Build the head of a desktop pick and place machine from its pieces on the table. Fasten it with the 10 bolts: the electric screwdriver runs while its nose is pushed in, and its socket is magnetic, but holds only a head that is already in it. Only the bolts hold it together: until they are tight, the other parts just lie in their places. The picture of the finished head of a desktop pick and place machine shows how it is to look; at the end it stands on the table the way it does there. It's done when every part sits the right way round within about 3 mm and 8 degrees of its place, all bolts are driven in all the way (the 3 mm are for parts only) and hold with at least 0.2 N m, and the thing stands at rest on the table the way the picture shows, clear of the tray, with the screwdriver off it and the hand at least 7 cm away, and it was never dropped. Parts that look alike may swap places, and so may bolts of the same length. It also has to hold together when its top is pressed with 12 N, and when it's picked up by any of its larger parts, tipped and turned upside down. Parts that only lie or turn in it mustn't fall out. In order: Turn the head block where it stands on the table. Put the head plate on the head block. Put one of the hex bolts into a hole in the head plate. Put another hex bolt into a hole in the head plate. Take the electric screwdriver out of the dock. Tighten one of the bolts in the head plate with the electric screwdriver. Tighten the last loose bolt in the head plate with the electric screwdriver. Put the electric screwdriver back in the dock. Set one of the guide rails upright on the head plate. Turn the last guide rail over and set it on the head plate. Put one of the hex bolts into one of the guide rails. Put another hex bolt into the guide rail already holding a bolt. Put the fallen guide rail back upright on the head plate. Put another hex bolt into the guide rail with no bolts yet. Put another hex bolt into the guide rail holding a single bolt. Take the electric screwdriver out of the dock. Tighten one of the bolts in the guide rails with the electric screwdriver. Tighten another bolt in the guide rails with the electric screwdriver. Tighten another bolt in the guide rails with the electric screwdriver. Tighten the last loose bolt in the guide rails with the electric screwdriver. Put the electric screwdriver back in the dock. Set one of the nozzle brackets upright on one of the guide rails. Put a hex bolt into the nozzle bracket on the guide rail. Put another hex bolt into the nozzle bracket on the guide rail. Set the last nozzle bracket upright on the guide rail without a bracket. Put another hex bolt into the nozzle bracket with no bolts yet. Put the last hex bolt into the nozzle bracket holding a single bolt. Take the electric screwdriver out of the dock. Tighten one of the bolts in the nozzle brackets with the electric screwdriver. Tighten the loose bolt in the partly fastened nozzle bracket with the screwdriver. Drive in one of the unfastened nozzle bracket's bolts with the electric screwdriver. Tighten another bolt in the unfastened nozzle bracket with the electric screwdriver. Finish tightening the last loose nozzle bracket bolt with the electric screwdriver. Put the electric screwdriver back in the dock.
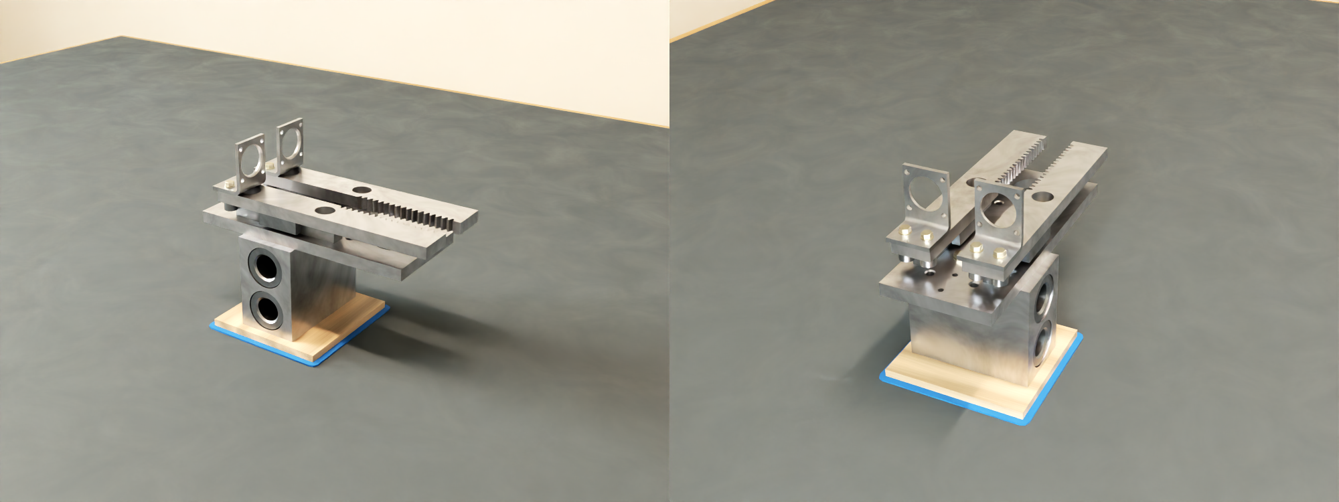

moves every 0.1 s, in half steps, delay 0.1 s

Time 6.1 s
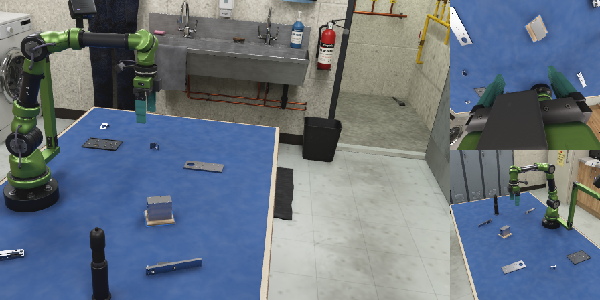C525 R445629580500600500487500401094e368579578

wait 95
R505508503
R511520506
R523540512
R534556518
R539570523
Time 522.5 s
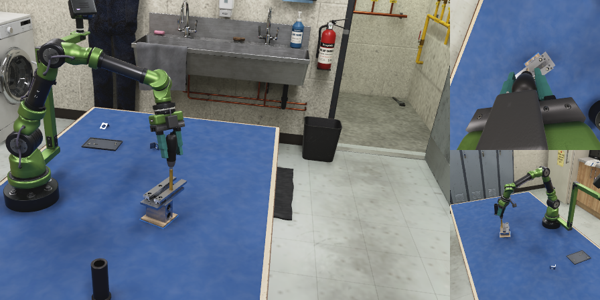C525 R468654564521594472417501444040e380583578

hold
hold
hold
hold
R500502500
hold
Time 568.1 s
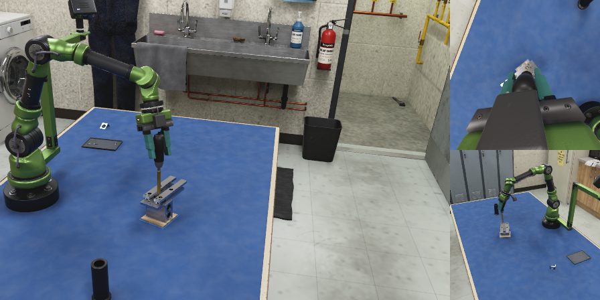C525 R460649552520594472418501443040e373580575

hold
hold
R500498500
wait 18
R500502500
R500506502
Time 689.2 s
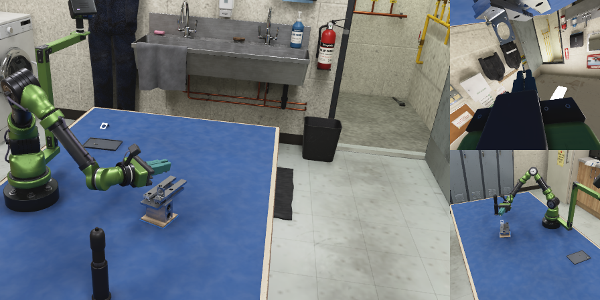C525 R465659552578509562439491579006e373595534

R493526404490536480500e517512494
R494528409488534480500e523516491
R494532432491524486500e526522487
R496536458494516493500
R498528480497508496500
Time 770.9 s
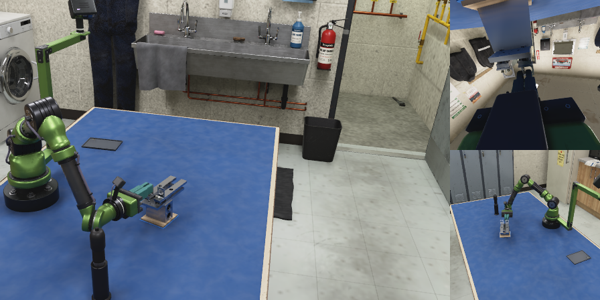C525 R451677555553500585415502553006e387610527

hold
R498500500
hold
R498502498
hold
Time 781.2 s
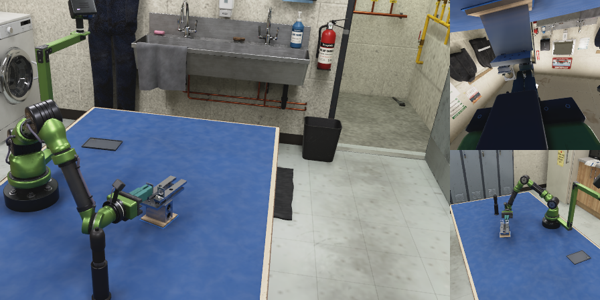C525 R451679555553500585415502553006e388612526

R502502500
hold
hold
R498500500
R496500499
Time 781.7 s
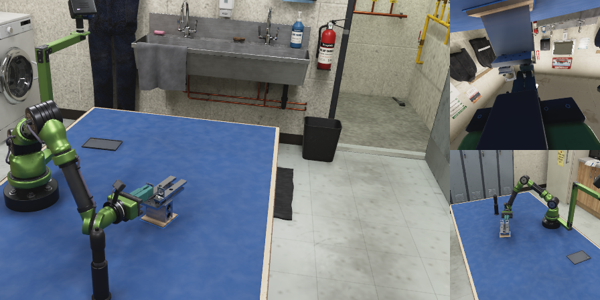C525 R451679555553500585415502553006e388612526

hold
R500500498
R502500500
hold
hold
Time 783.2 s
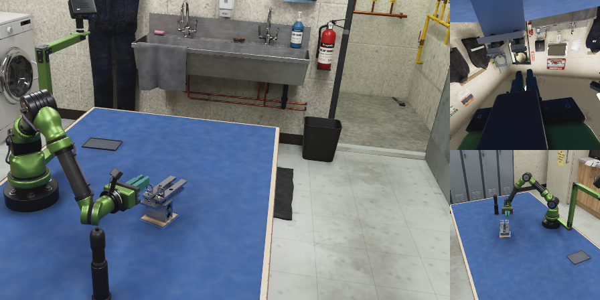C525 R447668558542503591409507541010e384604531

R473484599475448489512
R472494604475444487500
R471504598474442485500
R467514590476440480500
R464524583479440478500
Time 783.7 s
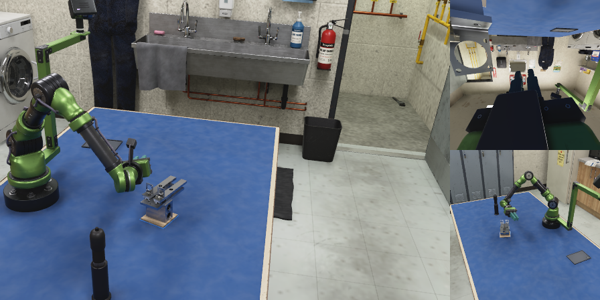C525 R439668585493524597404524487022e390599542

R460534575481440477500
R459540568483440475500
R460540563485440475500
R461540559487440474500
R462540555491440473500
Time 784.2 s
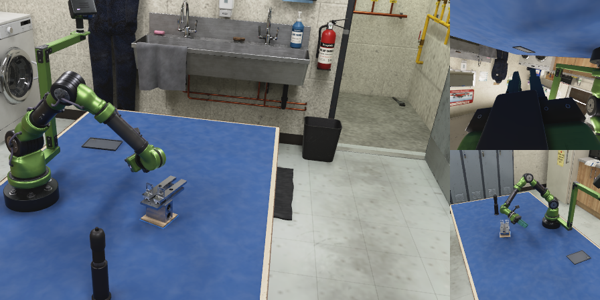C525 R428678603451545575435538434022e399600552

R464538552492440473500
R470536551494440471500
R473536550496440470500
R475536550498440472500
R479536549501440473500
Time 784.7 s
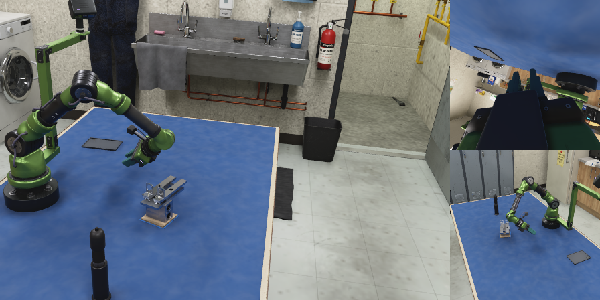C525 R420688617433564537493544411022e406603566

R482534553503440473500
R482530555503440473500
R482526555505440473500
R481526559507438474500
R482524563507438476500
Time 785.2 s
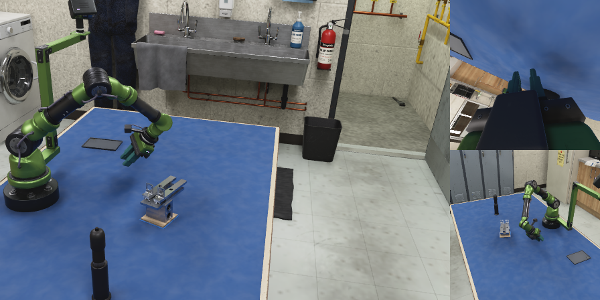C525 R415696632440580502553542426022e409605583

R481522565509440476500
R477516566510440478500
R473512569510438478500
R472510575512438477500
R468506582514438479500
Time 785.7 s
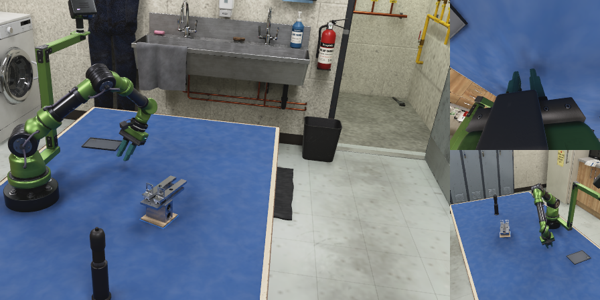C525 R408701651464591481592530474022e406606601

R462504585514438479500
R454502585512440479500
R447502580513444481500
R440498575513446481500
R436492576513448483500
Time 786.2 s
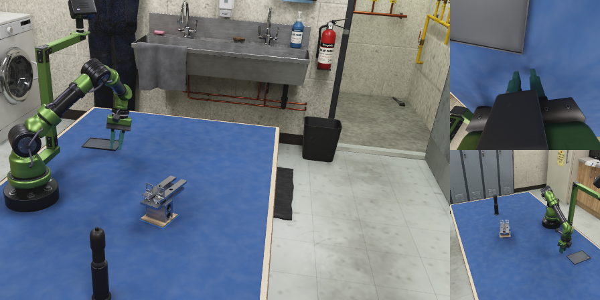C525 R397701671491597480596514525022e398607615

R432490575513450483500e460500543
R429492572513452483500
R426496570513454485500e463508540
R426496568514458487500e477522539
R438504557512466489500e491532535
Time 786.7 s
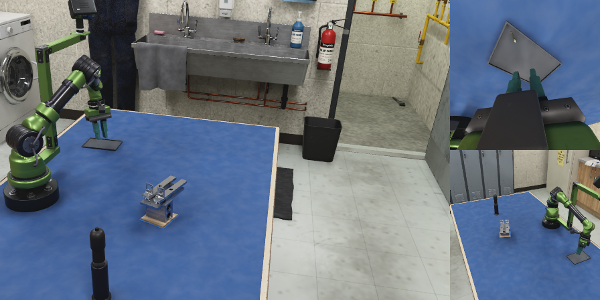C525 R375699693514599494572494569022e386609629

R459520539509476492500e500536529
R478526521505486495500e506532519
R493518507
R500510500e511512502
hold
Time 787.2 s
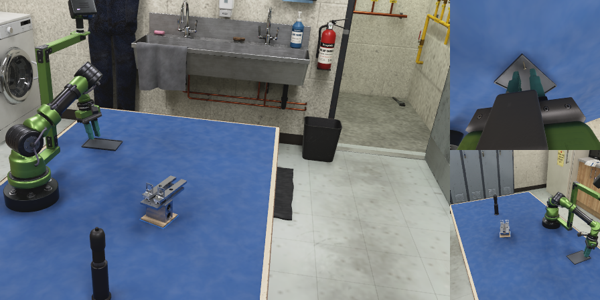C525 R370704699519598500563488577022e387616634

hold
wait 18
R500500500500500500489
R502504500
R502508502500502500500e507512503
R502510502
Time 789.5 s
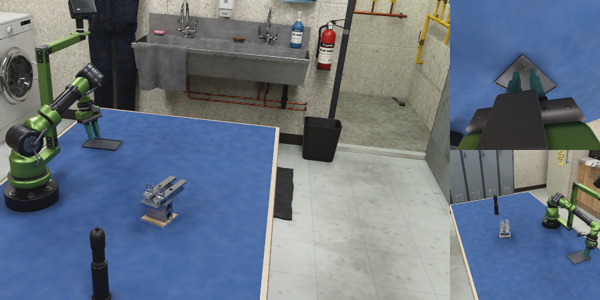C525 R370705699519598500563488577022e388617634

R502508502500502500500e511516504
R500508502
R500506502
R500504502
R500504500
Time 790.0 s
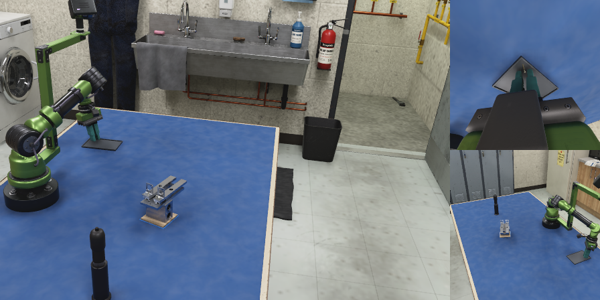C525 R370707699519598500564488576011e390620635

hold
hold
R500502500500500500489
hold
hold
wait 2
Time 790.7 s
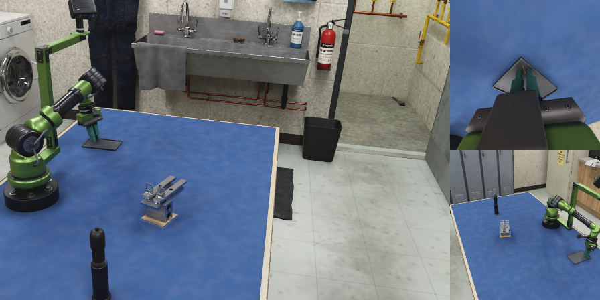C525 R370707699519598500564488576006e390620635

hold
hold
R502500500
hold
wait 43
R502488498
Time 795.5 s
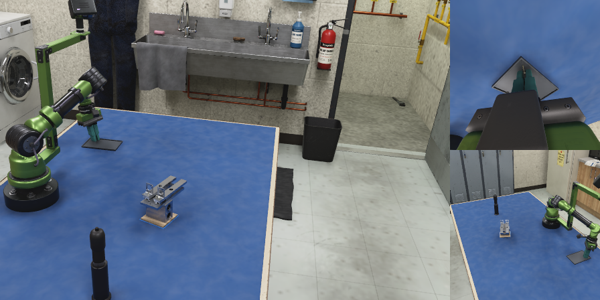C525 R370707699519598500564488576006e390620634

R505472493498502500500
R522468469493512506500
R541474441486524511500
R553482420480532514500e543486450
R555488411478536515500
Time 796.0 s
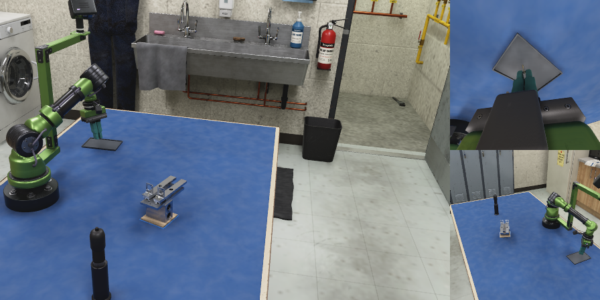C525 R378700688512599489576499565006e395614626

R551496408477540515500
R545500409477542517500
R538506405479544518500e543502440
R533510400477548519500
R528508398477552519500
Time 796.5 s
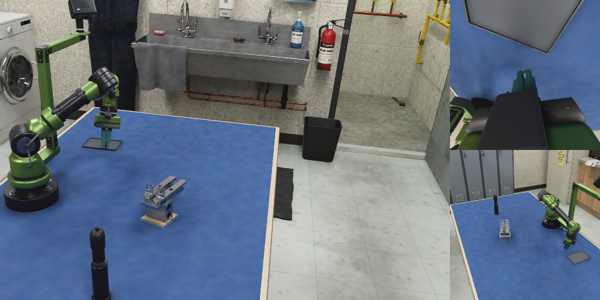C525 R389700665490595471592520533006e405613613

R522504400478554521500e538506425
R512500406478558521500
R501496412478560523500
R496492419478560523500
R495488427480560522500
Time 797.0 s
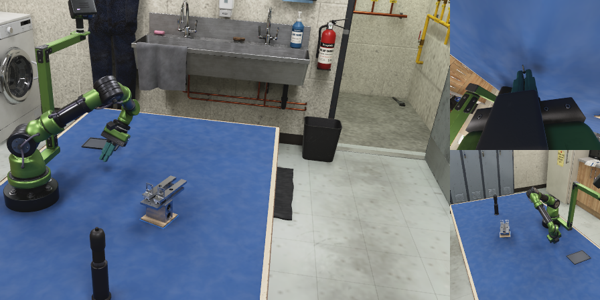C525 R392701639454583468588540476006e414614593

R493488436482560524500e509504414
R491488447484560524500
R491486455484560524500
R494482462484562524500
R496482470487562525500e485502417
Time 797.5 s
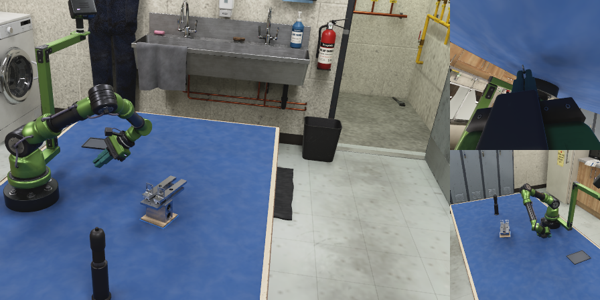C525 R390696623423564496544548424006e414613566

R497480474491562524500
R502478479493562524500
R509478482493562524500
R514478487493560526500
R520476490495562526500
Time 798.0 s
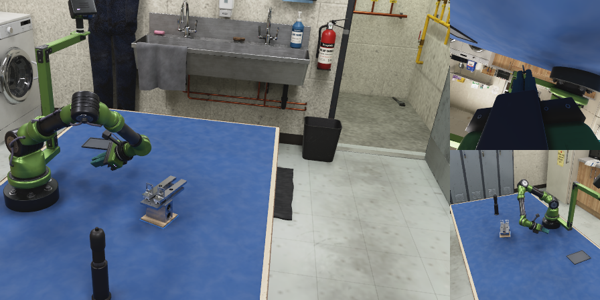C525 R392691617420546539482545412006e406612546

R528474488499562525500
R534474487501562524500e448496437
R540474486503562524500
R546474485502564522500
R551474479504564522500
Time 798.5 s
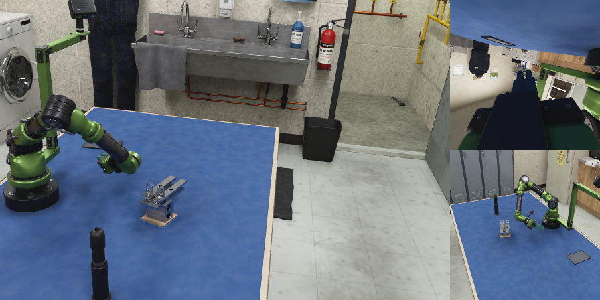C525 R402683613449530580427534441006e392610531

R556474472508564521500
R558474464510564518500e443478479
R558476456510564518500e452462506
R561476447511564516500e463458520
R563476440513564514500e473462526
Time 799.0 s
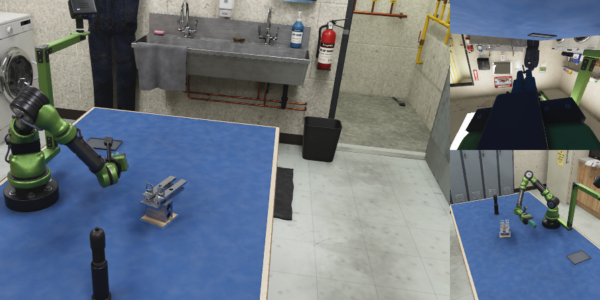C525 R417677603501517599402521497006e377602528

R561476428515564511500e477466527
R555476417516564509500e481470526
R548478407518564509500e486476523
R542480398518564507500e492480522
R538480396517562503500e498484521
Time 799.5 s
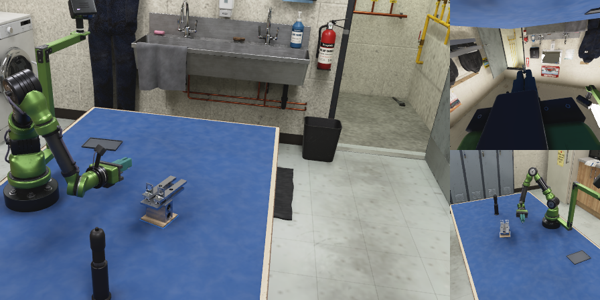C525 R432670579557505582418508556006e373594535

R535482399515558503500e506488519
R524496420513544502500
R514512448508530500500e514512491
R507516474504518501500
R503512493e516510497
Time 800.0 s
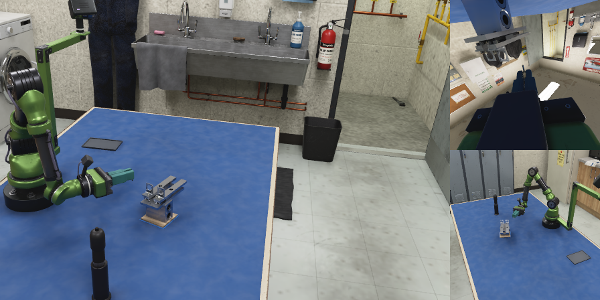C525 R437670560583500556444501583006e375595536

R500506500
hold
hold
hold
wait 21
R507502496
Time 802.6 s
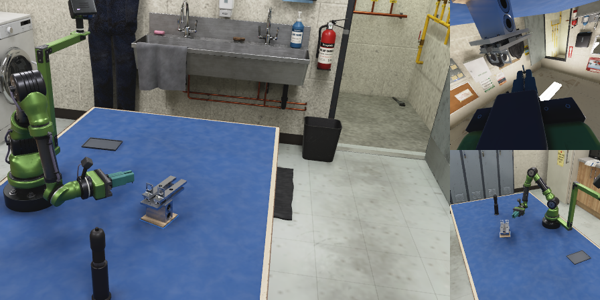C525 R437671560583500556444500583006e376595536

R517502494
R527504491
R536506485
R537508482
R534510485502500500500
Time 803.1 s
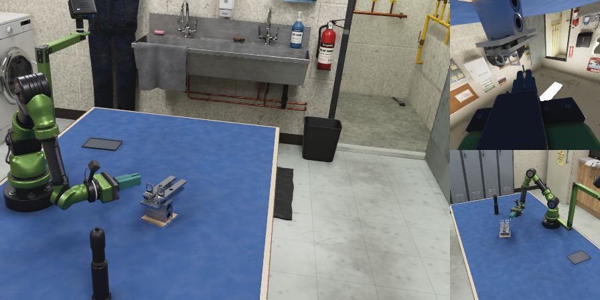C525 R445672557582500557443500582006e380597535

R524512489
R511516496
R504516499
R500514502
R500508500
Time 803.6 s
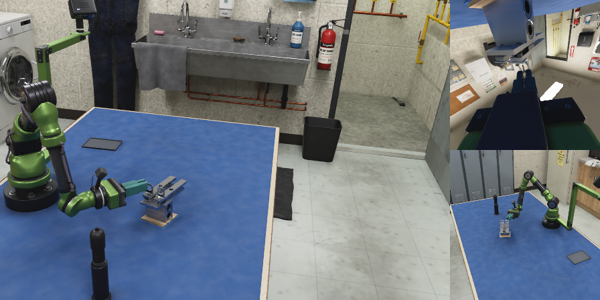C525 R448676556582499557443500582006e383601533

R498504500
R498504500
R500504500
hold
R500502500
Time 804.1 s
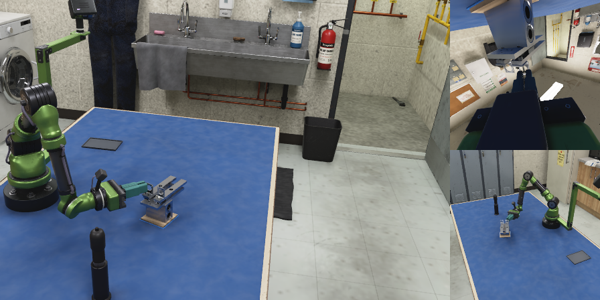C525 R448677556582499557443500582006e383602532

hold
R498500500
R498500500
R498500498
hold
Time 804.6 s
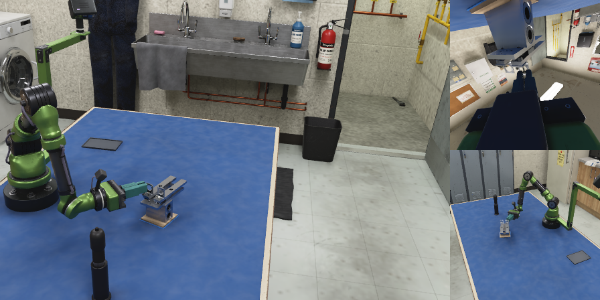C525 R448677556582499557443500582006e383602532

R502500498
hold
R502500502
hold
R501500504
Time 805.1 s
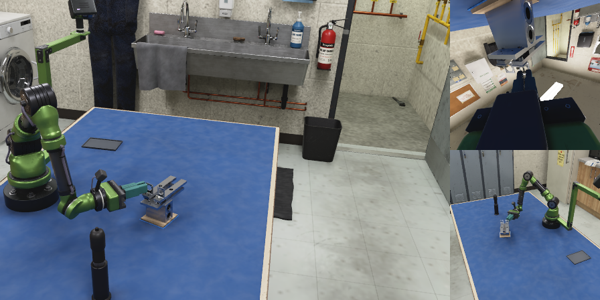C525 R448677556582499557443500582006e383602532

hold
R498502502
hold
hold
R500502498
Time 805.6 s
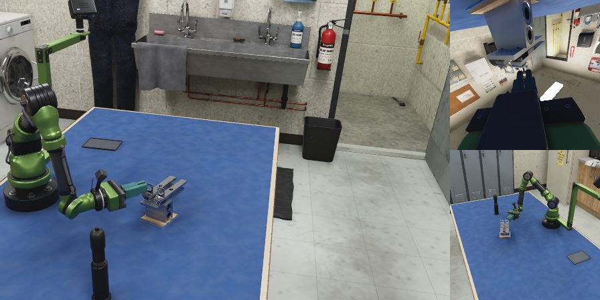C525 R448677556583499556444500583006e384603531

hold
hold
R502504498
hold
hold
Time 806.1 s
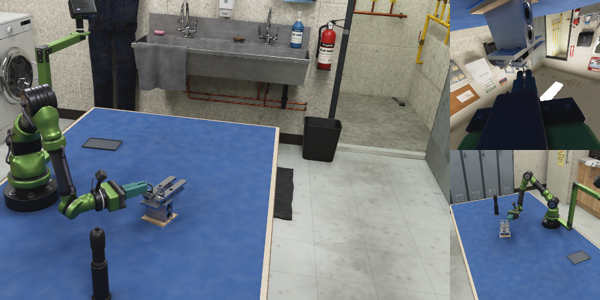C525 R448677556582498557443500582006e384603531

R500504500
hold
hold
hold
hold
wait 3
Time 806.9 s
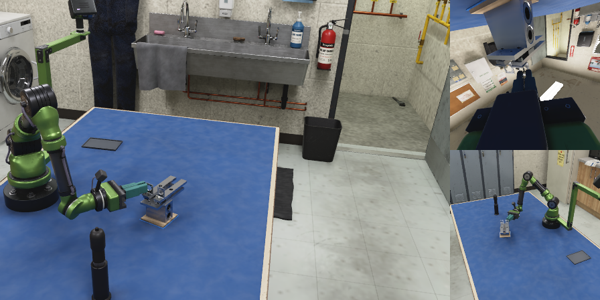C525 R448677556582498557443500582006e384603531

R500502498
R500500498
R500502498
R500502500
hold
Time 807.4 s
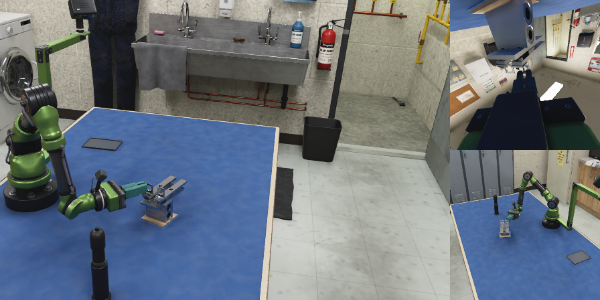C525 R448677556582499557443500582006e384603531

hold
R500502498
hold
R502502498
hold
R502502500
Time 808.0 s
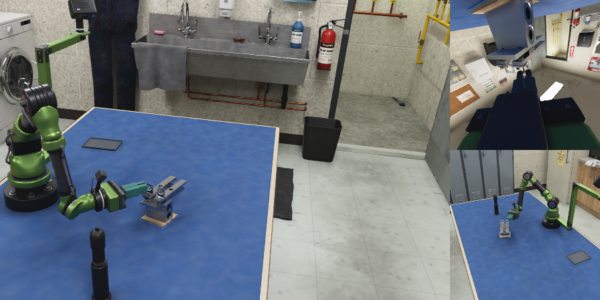C525 R448677556582499557443500582006e384603531

R502502502
R500502502
R499502504
hold
R498500502
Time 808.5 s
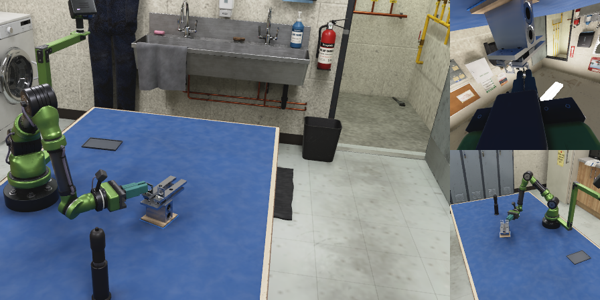C525 R448677556583499556444500583006e384603531

R496500501
R497500496
R499502496
R499502496
R502502498
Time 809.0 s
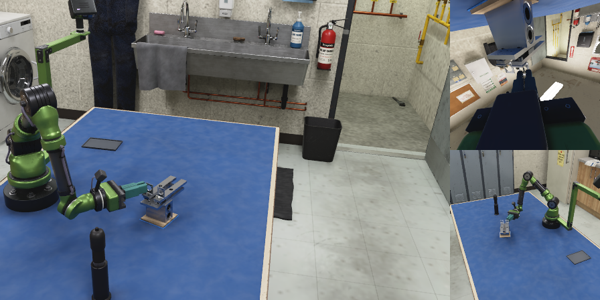C525 R448677556582499557443500582006e383603531

R504502497
R504500499
R502500502
R503500504
R501500506
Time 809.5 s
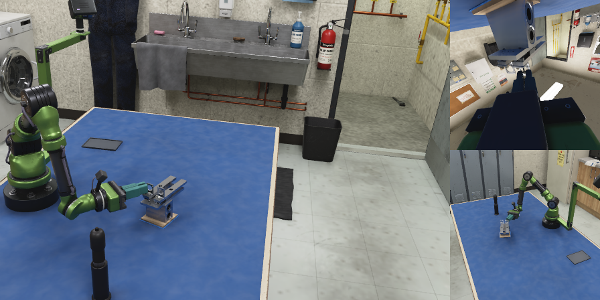C525 R449678555582499557443500582006e384603531

R499500504
hold
R498500498
hold
R498500498
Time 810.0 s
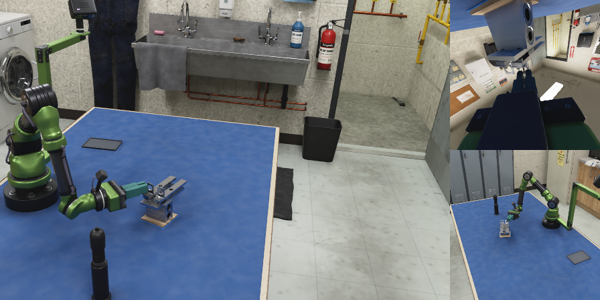C525 R448678556582499557443500582006e384603531

R498500498
hold
R500500498
R500500500
hold
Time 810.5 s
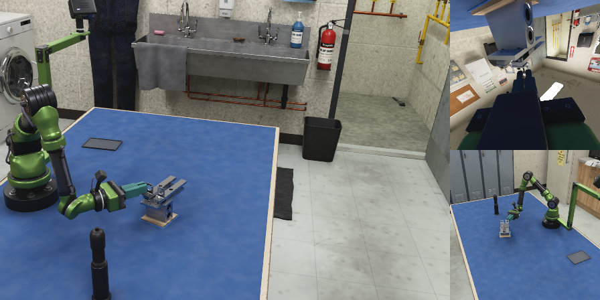C525 R448678556582499557443500582006e384603531

hold
R502502502
hold
R500500500
hold
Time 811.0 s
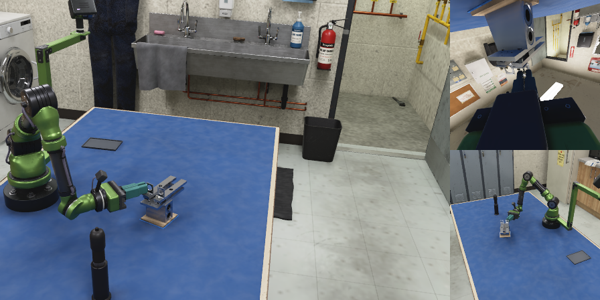C525 R448678556582499557443500582006e384603531

hold
hold
hold
hold
R500502500
